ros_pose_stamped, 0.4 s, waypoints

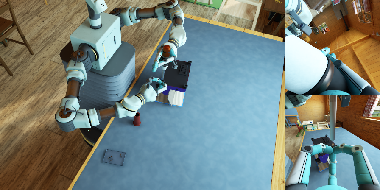R 496 -163 1097, 35 93 -11, 79 -36 -49, 0, tips 0 -8 132, 6 4 132, -7 4 131. L 488 -240 1282, -6 -100 1, 100 -6 -1, 17, tips 0 -18 142, 11 -11 155, -14 -7 155. Base. Camera 718 -947 2034, -24 57 -79, 92 40 1
right_pose: {position: {x: 0.4956, y: -0.1633, z: 1.0966}, orientation: {x: -0.701, y: -0.253, z: -0.432, w: 0.508}}
right_gripper: {position: 0.0000}
right_thumb: {thumb_x: 0.0000, thumb_y: -0.0077, thumb_z: 0.1321}
right_index: {index_x: 0.0062, index_y: 0.0043, index_z: 0.1323}
right_middle: {middle_x: -0.0068, middle_y: 0.0038, middle_z: 0.1309}
left_pose: {position: {x: 0.4879, y: -0.2400, z: 1.2816}, orientation: {x: 0.509, y: 0.484, z: -0.520, w: 0.487}}
left_gripper: {position: 0.0173}
left_thumb: {thumb_x: 0.0000, thumb_y: -0.0183, thumb_z: 0.1416}
left_index: {index_x: 0.0109, index_y: -0.0115, index_z: 0.1545}
left_middle: {middle_x: -0.0140, middle_y: -0.0073, middle_z: 0.1548}
base: {forward: 0.0000, left: 0.0000, turn_left: 0.000}

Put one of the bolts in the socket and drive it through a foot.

right_pose: {position: {x: 0.4952, y: -0.1615, z: 1.1097}, orientation: {x: -0.701, y: -0.253, z: -0.432, w: 0.508}}
right_thumb: {thumb_x: 0.0000, thumb_y: -0.0049, thumb_z: 0.1301}
right_index: {index_x: 0.0026, index_y: 0.0020, index_z: 0.1297}
right_middle: {middle_x: -0.0045, middle_y: 0.0027, middle_z: 0.1293}
left_pose: {position: {x: 0.4878, y: -0.2399, z: 1.2820}, orientation: {x: 0.511, y: 0.485, z: -0.518, w: 0.485}}
left_gripper: {position: 0.0338}
left_thumb: {thumb_x: 0.0010, thumb_y: -0.0454, thumb_z: 0.1169}
left_index: {index_x: 0.0113, index_y: 0.0040, index_z: 0.1524}
left_middle: {middle_x: -0.0150, middle_y: 0.0077, middle_z: 0.1528}
base: {forward: 0.0000, left: 0.0002, turn_left: 0.000}
